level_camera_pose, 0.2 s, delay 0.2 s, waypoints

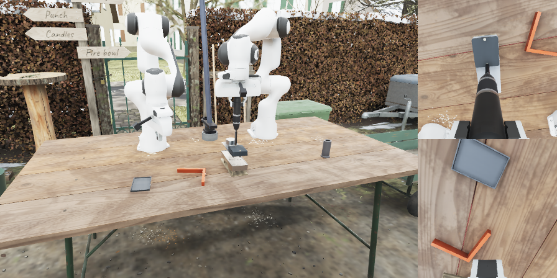R -214 383 1075, 0 100 0, -53 0 85, 0. L 126 254 1160, 0 100 0, -99 0 -12, 33. Camera 575, 0 34 94, 100 0 0
R447596519500600500447500585000 L532563540500600500401500488033

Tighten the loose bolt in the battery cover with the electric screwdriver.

L532565540500600500401500488000
